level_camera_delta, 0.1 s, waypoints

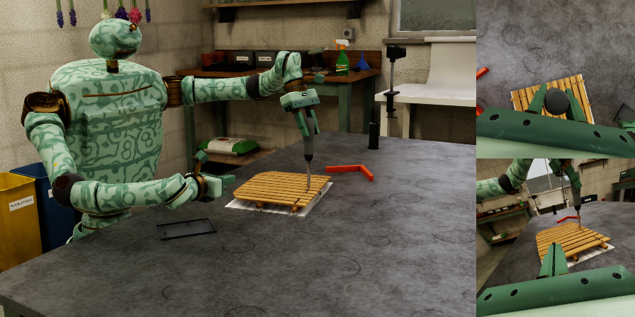R -41 444 1407, 64 11 76, 77 0 -64, 2. L 196 343 1516, 27 90 -33, -77 -1 -64, 34. Base. Camera 1314, -1 26 96, 100 4 0

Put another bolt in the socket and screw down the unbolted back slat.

R501501500499500499498 L500506500500501500490 B500500500
